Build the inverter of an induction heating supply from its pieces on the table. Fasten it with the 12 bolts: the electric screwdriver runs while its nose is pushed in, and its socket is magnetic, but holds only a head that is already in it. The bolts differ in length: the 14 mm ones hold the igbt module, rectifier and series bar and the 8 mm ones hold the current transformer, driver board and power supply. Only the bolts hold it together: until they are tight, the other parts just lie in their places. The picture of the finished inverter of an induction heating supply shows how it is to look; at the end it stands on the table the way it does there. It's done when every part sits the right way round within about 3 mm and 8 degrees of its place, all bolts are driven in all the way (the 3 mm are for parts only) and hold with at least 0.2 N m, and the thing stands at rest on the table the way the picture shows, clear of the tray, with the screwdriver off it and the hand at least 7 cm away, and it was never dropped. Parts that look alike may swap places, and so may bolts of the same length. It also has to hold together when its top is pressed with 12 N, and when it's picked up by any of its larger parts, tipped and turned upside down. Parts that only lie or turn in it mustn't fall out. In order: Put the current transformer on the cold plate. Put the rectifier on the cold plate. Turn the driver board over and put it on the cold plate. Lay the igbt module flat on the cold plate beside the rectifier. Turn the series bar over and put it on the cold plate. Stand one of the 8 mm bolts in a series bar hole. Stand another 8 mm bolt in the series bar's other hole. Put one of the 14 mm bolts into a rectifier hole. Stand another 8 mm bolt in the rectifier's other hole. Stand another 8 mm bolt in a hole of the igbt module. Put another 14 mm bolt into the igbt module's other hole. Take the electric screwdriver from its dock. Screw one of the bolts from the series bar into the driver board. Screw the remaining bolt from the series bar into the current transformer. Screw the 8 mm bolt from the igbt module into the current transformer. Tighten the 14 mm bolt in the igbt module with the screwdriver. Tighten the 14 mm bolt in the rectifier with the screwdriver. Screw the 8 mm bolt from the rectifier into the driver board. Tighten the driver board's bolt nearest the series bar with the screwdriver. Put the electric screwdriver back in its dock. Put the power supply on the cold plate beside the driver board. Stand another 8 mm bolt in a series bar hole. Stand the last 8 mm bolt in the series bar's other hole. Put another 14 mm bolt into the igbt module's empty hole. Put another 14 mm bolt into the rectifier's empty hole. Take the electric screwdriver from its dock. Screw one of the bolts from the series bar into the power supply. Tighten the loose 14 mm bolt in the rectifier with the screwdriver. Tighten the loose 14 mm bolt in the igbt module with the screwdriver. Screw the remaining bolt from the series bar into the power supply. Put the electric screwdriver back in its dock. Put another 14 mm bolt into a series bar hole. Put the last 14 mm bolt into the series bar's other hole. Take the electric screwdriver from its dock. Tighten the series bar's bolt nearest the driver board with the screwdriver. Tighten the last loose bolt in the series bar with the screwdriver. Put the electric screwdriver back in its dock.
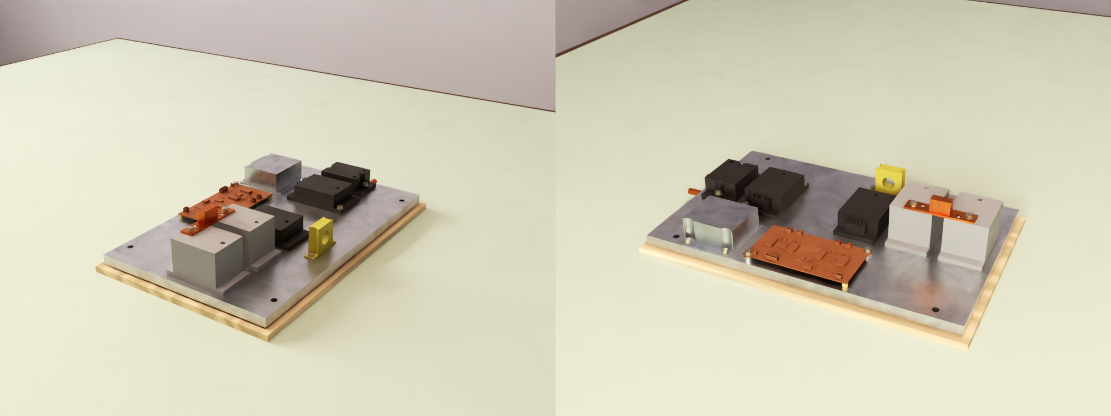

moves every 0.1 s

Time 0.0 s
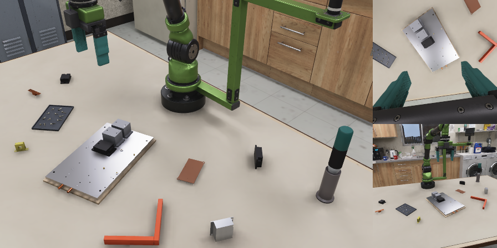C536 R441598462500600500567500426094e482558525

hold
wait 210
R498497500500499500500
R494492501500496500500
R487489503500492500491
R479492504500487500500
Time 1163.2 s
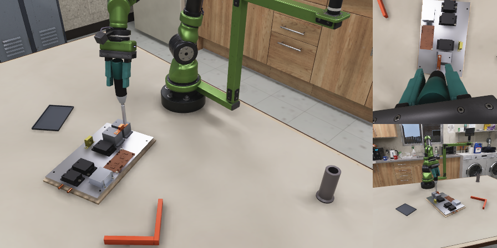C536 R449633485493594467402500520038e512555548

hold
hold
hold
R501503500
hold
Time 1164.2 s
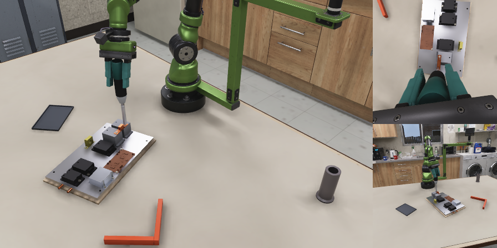C536 R449633485493594467402500520038e512555548

hold
R500503500
R500503500
hold
hold
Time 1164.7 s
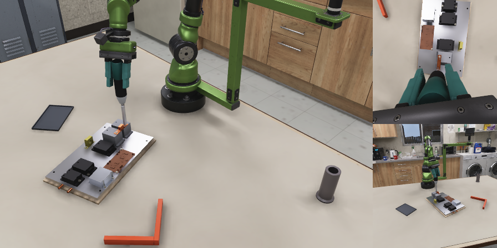C536 R449633485493594467402500520038e512555548

R501504500
hold
hold
hold
hold
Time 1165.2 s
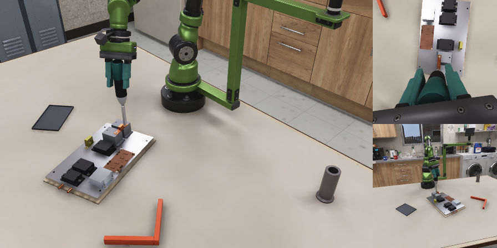C536 R449634485493594467402500520038e512555548

hold
R500503500
hold
hold
hold
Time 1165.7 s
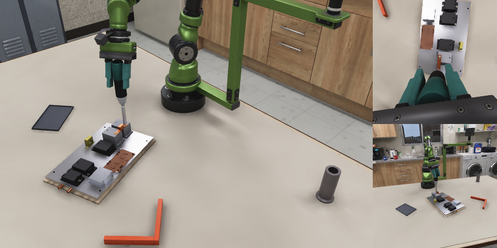C536 R449634485494594467402500519038e512555548

R500504500
hold
hold
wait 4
R501501500
R501499500
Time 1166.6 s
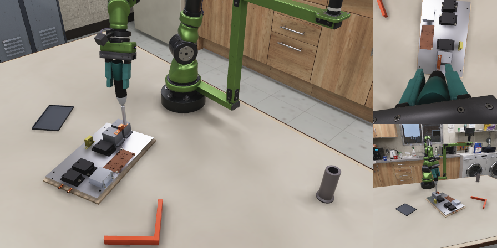C536 R449634485493594467402500520038e512555548

R500499500
R500499500
hold
hold
hold
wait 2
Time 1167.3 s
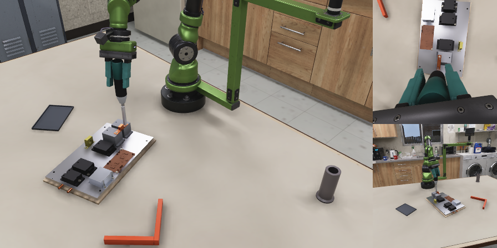C536 R449633485493594467402500520038e512555548

hold
hold
hold
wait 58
R500497500
R500493500
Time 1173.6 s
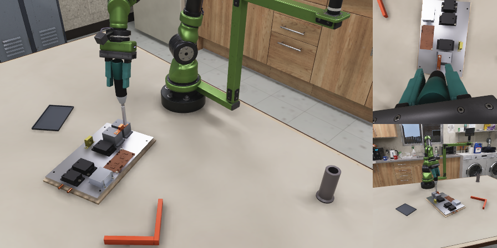C536 R449633485493594466402500520038e512555548

R500489500
R500488500
R501489499500498499500
R503489497500495498500
R509490492501492495500
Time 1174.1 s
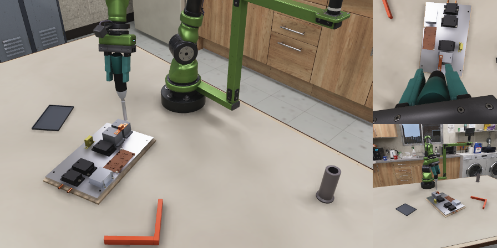C536 R450628484496594466401502516038e513555549

R515492487501489492500
R519494484501486491500
R520495483500485490500
R523496482500485490500
R526497481499485490500
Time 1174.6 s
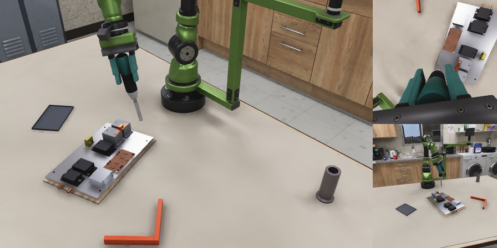C536 R460625476520593470402518492038e503554546

R531498479499484490500
R536499477499484490500
R541498475498485491500
R545498474497486491500
R547498474497487492500
